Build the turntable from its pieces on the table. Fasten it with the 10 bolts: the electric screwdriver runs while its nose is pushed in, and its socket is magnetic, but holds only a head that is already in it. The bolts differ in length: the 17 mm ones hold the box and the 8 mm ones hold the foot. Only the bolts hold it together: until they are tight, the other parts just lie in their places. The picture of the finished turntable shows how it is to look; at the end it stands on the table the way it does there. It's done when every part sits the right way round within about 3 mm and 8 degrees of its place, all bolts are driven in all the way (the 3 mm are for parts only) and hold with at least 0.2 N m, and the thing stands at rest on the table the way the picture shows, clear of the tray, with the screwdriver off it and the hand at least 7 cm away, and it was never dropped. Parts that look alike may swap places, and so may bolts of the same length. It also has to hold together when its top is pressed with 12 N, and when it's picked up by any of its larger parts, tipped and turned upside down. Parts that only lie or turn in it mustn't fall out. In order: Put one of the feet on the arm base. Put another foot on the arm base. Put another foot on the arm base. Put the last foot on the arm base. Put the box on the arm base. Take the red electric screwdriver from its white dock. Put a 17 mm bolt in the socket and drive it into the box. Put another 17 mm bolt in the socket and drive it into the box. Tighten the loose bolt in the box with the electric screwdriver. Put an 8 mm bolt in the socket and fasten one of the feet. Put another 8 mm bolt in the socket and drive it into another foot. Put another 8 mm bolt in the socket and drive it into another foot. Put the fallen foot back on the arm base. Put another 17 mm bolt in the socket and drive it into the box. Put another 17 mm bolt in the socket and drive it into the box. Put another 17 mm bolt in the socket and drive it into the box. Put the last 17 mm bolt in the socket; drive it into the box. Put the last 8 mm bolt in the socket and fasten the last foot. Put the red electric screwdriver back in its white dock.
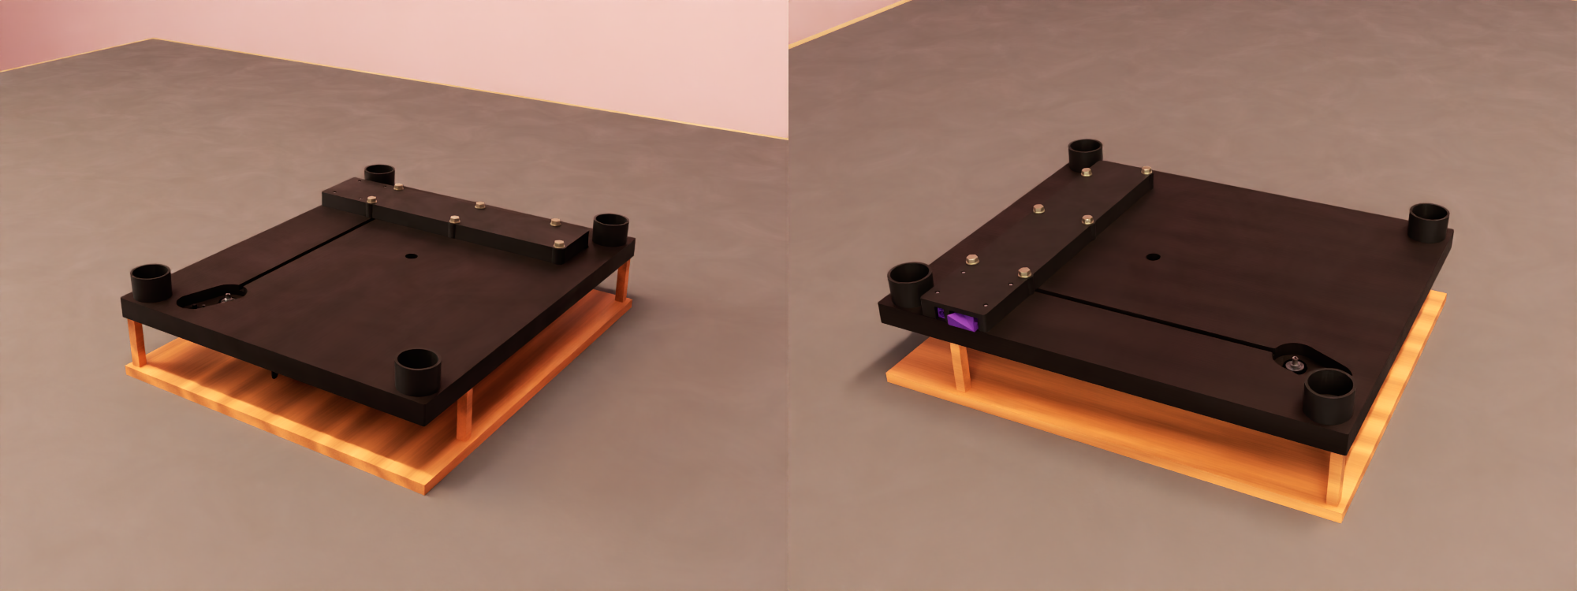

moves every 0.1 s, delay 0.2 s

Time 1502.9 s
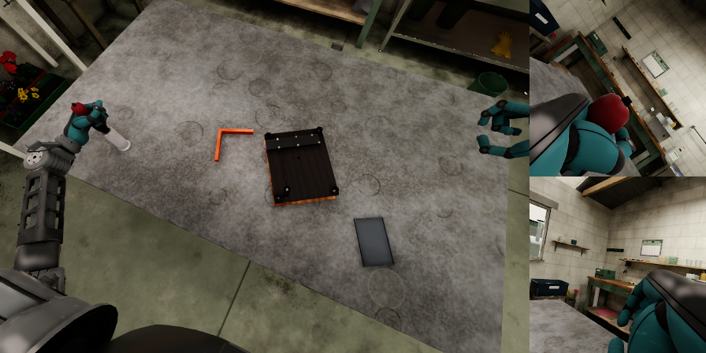C569 R607597312442571540490445583007t518531607i518563608m506543574r490540566e623592187 L384638356593498536536501407000t535436602i520462568m506464568r491466562e380630233

L500503500
L500503500
L500503500
L500503500
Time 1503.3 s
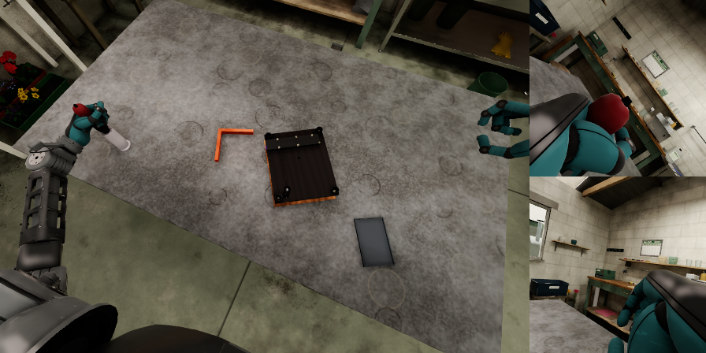C569 R607597312442571540490445583007t518531607i518563608m506543574r490540566e623592187 L384639357593498536536502407000t535436602i520462568m506464568r491466562e381631234

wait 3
Li502491488
Lm499492490
hold
hold
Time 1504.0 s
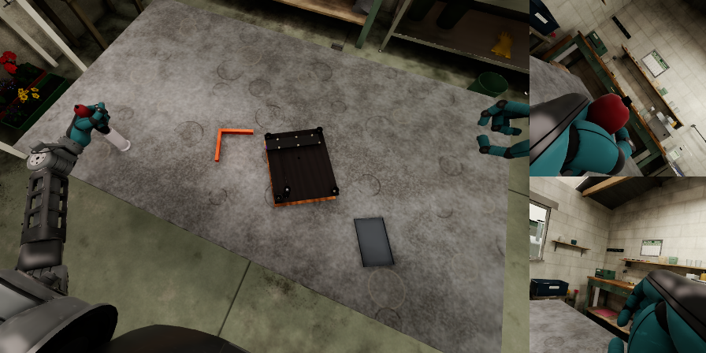C569 R607597312442571540490445583007t518531607i518563608m506543574r490540566e623592187 L384640357593499536536502407000t535436602i520462568m505464568r491466562e381631234

Lt499499500i500498498m500499498r500498498
Lt499508509i500502514m501500503r500499501
Lt494531521i501490542m500490531r499499518
L501501500t485560521i502457555m499465550r497475550
Lt485556512i502436541m499434547r497444555
Lt488540501i500449513m499443524r498430535
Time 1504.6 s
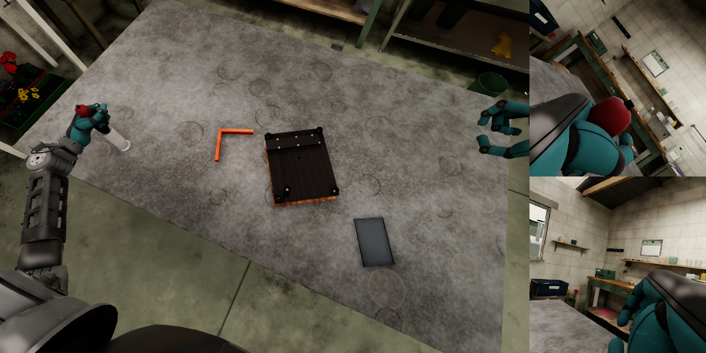C569 R607597312442571540490445583007t518531607i518563608m506543574r490540566e623592187 L384640357593499536536502407000t535448614i520465586m505464579r490467569e381631234

Lt492521496i499474497m500473504r500457509
Lt495511497i499489497m500488499
L501500500t497506498r500492498
Li500494498
